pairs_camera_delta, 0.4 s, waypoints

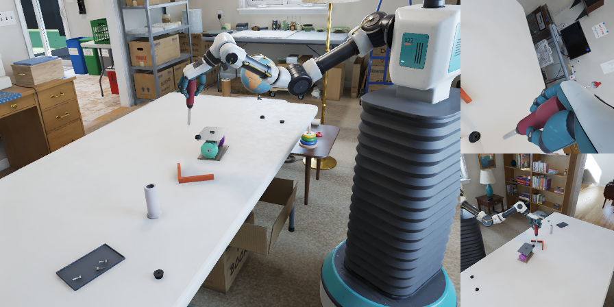R -147 -230 1428, -18 72 67, -94 7 -32, 23, tips 15 31 123, 24 67 125, 6 70 125, -10 43 56, -22 42 51. Base. Camera 682, -4 -90 -43

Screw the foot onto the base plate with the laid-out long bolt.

position x=+2 y=-16 z=-2 rotation rx=-8.7 ry=+20.3 rz=+8.6 grip=-15 thumb thumb_x=+1 thumb_y=+17 thumb_z=-6 index index_x=-1 index_y=-8 index_z=-2 middle middle_x=+0 middle_y=-10 middle_z=-4 ring ring_x=+0 ring_y=+0 ring_z=+0 little little_x=+1 little_y=-1 little_z=+1 | base forward=+0 left=+0 turn_left=+0.0
